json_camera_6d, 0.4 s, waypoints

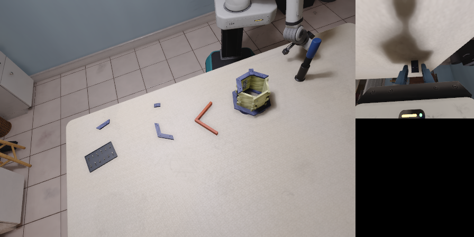R 708 -383 1154, 76 7 64, -39 -75 54, 35. Base. Camera 937, -17 -50 -85
{"arm": {"position": [0.708, -0.383, 1.154], "rotation": [-0.519, 0.658, 0.546, -0.386, -0.750, 0.537], "gripper": 0.035}, "base": [0.000, 0.000, 0.000]}

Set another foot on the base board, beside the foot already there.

{"arm": {"position": [0.711, -0.380, 1.161], "rotation": [-0.513, 0.661, 0.548, -0.392, -0.748, 0.536], "gripper": 0.035}, "base": [0.000, 0.000, 0.000]}
